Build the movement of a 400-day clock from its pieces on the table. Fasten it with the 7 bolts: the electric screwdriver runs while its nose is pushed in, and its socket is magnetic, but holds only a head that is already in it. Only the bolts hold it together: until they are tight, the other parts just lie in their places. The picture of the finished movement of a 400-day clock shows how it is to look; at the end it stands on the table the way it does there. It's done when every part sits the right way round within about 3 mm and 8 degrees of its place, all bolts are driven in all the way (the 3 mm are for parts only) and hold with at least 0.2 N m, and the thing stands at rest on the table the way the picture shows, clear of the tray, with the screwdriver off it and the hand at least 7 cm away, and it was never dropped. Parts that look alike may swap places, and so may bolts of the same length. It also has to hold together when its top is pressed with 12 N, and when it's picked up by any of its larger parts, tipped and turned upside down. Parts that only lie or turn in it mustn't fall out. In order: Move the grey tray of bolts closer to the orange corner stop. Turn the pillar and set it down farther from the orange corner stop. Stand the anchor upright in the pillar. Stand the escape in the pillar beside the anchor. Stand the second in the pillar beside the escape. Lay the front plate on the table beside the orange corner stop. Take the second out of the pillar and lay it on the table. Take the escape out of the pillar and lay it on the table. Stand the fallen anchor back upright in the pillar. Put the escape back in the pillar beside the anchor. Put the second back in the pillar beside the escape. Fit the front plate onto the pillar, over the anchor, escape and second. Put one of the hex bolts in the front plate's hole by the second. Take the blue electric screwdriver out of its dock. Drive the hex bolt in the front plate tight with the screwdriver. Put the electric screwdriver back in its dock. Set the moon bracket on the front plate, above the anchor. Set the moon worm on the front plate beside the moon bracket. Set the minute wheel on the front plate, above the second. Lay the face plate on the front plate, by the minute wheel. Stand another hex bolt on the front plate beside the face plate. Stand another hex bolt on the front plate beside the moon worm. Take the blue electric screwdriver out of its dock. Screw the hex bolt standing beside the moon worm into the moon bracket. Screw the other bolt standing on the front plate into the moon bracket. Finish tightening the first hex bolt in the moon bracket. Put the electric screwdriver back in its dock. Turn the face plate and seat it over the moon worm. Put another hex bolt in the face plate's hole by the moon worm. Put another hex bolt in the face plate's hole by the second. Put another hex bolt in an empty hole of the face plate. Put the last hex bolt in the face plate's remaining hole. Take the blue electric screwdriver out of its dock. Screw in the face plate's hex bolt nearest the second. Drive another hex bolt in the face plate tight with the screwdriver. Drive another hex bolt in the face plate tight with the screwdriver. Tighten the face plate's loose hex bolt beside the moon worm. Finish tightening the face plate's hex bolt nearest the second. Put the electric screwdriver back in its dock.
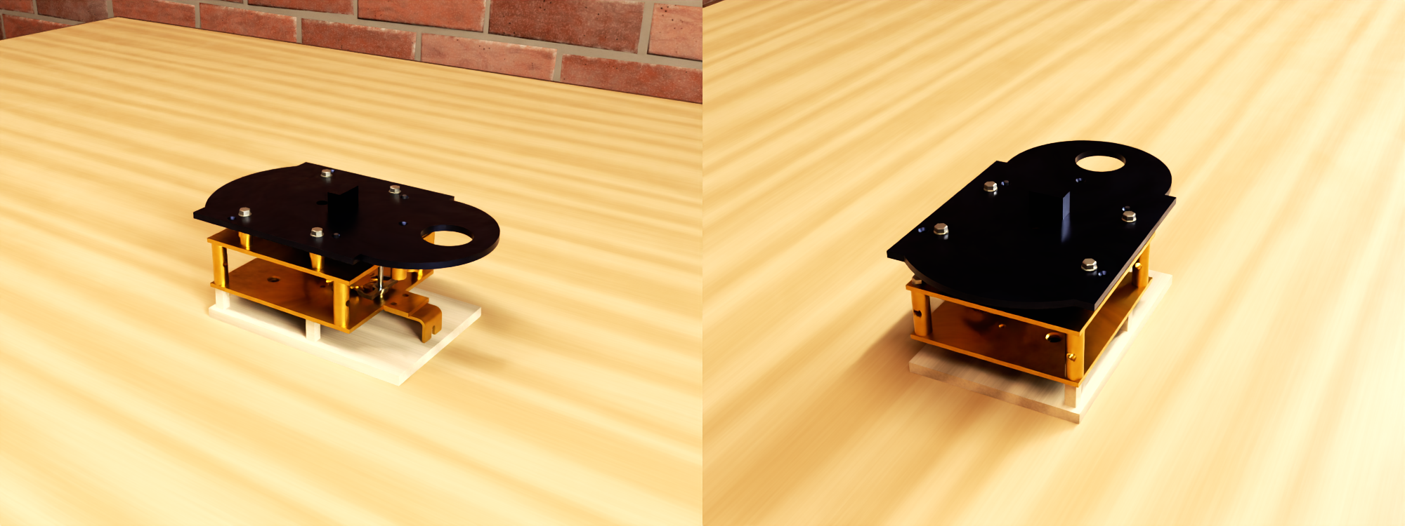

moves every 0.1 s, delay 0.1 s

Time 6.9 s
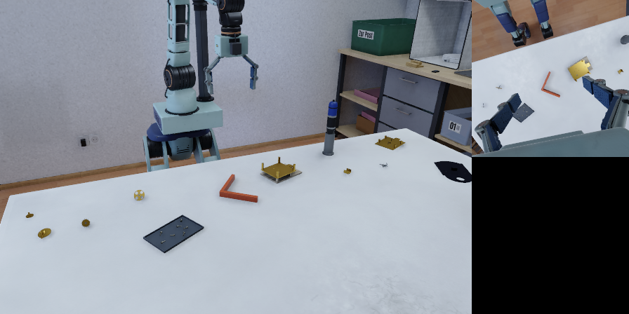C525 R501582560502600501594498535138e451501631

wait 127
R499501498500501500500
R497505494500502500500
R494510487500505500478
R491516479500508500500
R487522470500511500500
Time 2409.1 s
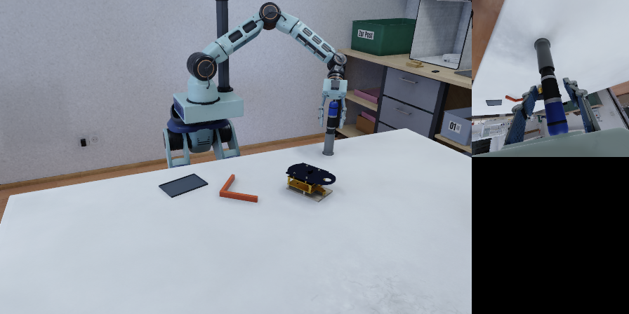C525 R600629608485571431598500479064e539535678

R501498502
R501495505
R502490510
R504484516
R505479521
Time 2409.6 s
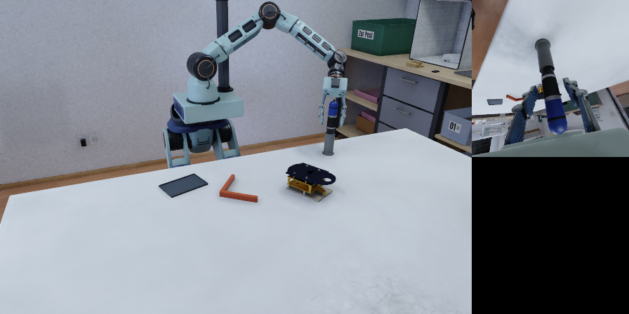C525 R600627610485571431598500479064e538534679

R505478522
R505479520
R505483516
R503489511
R501495506
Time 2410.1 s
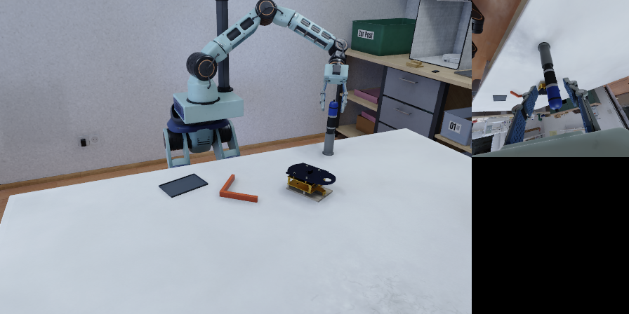C525 R603616620485571431598500479064e534531681

R501498503
hold
hold
hold
hold
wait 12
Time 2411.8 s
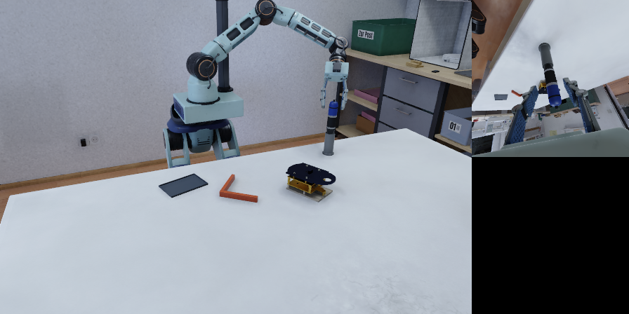C525 R604614622485571431598500479064e534531682

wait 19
R500497500
R500492500
R500483500
R500474499500499500500
R499468495502497500500
R497466490506494501500
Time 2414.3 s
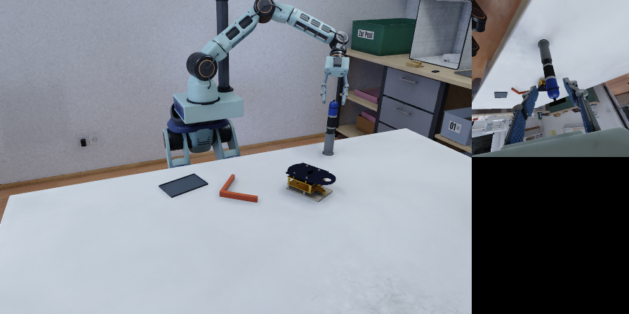C525 R604609622485571431598500479064e532527681

R495470481510488501500
R493478473513482500500
R491486468515478499500
R491491464517474499500
R491496463516472497500
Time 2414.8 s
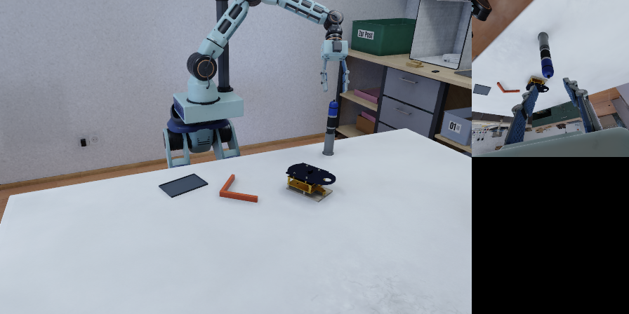C525 R600593611502583444600502507064e517509667

R490499462514471495500
R490500464511471493500
R492501466509472492500
R492502468507474491500
R492504468505475490500
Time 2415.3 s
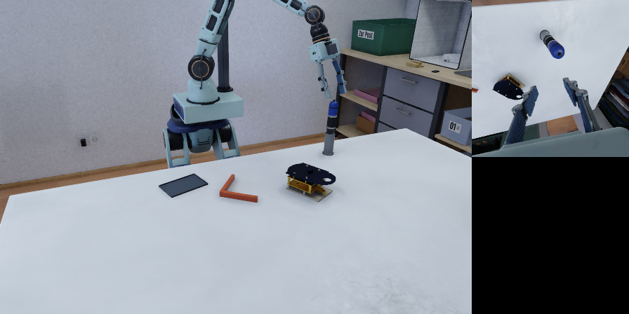C525 R595592593530591472585488551064e499498645

R493505469504476490500
R492507469503476489500
R492508470502477487500
R492509469501477485500
R492512467500476483500e499517453
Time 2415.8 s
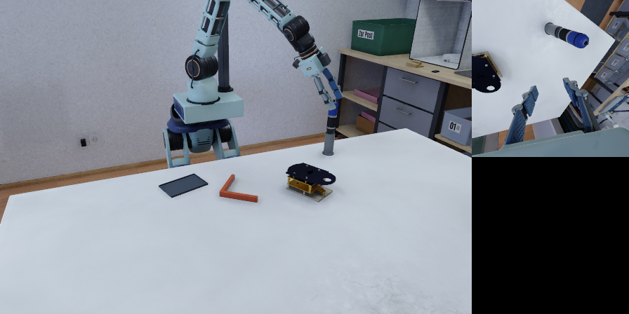C525 R590595576554584498550470581064e494499627

R491515464498476480500
R492516463496477478500
R492517462495478475500
R492520462495479474500
R492522463494481473500
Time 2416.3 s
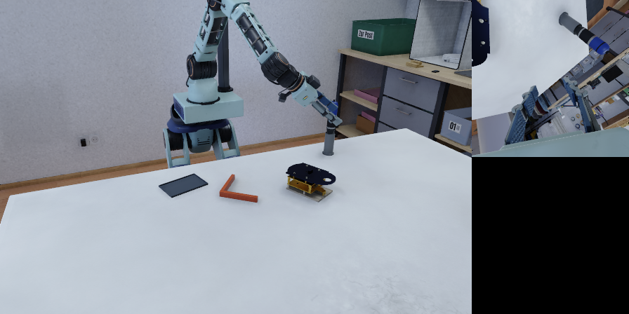C525 R584603554577558527493465594064e492514597

R492526464492484472500
R492528467492487473500
R493531472493491476500
R495533479495494482500
R498532488497497488500
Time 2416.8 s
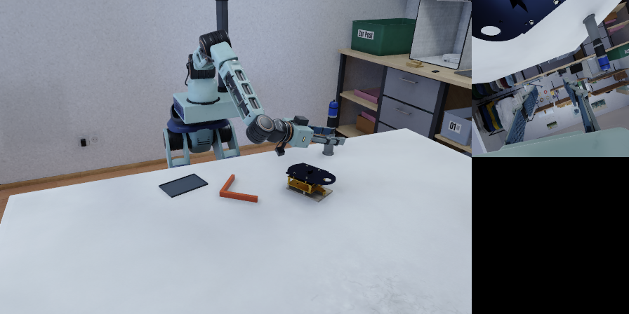C525 R580618535586522545455491589064e486552568

R500531494499499494500
R501528498
R501525500
R501519500
R500513500
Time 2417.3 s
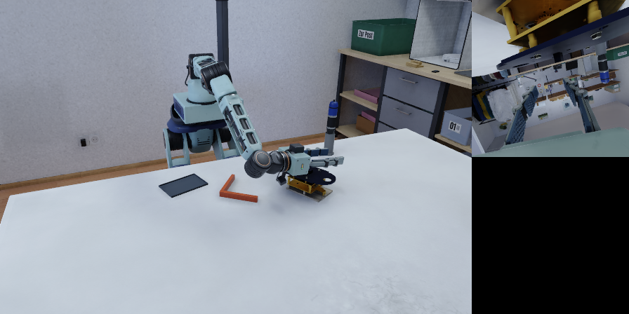C525 R579634531587513548452499588064e487574563

R500509500
R500506501
hold
hold
hold
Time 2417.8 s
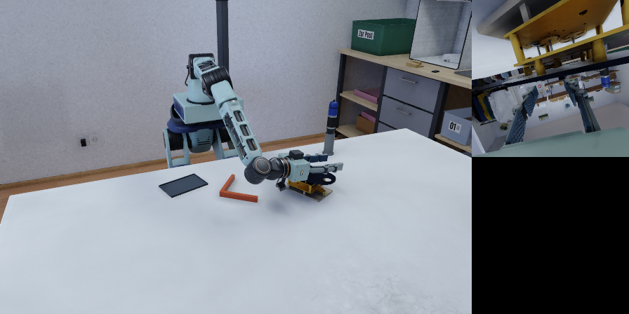C525 R579638531587514548452499588064e487578563

hold
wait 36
R500496500
R500491500
R500483499
R499476499e500479502
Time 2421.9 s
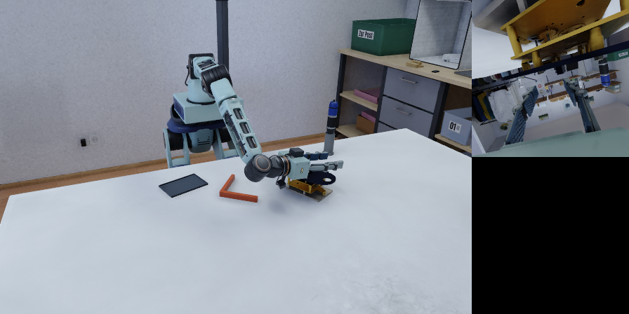C525 R579635531587514548452499588064e487576563

R495467498
R491461496
R486459493
R483458491
R481455490
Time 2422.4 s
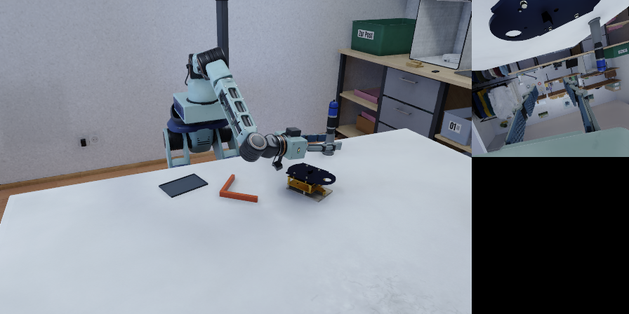C525 R575618529587514547452499588064e484562565

R480456490
R482459490
R484465492
R489475495
R493485497
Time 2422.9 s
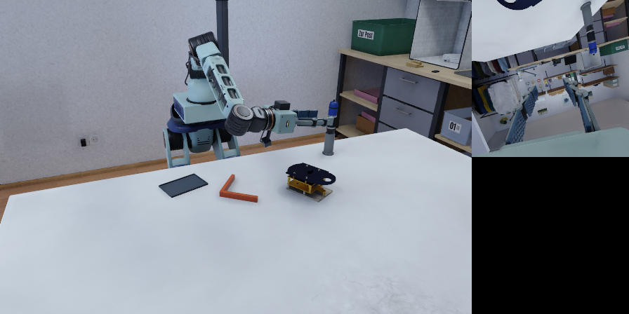C525 R565596524587514547452499588064e477550567

R497494498
hold
R500500500
hold
hold
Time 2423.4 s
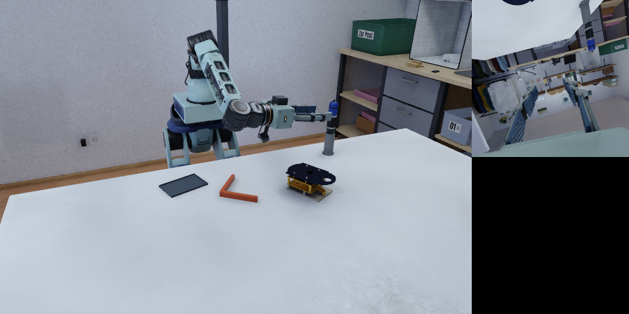C525 R564592523587514548452499588064e476549568

hold
hold
hold
hold
hold
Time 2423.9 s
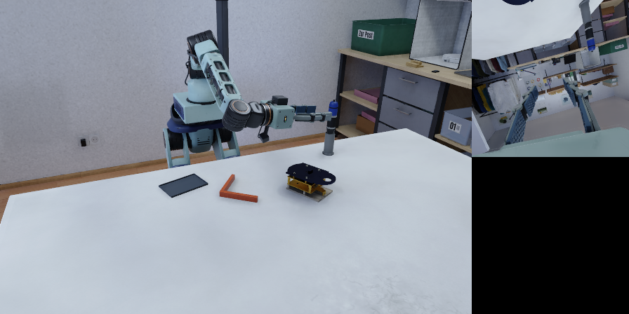C525 R563592523587514548452499588064e476549567

done
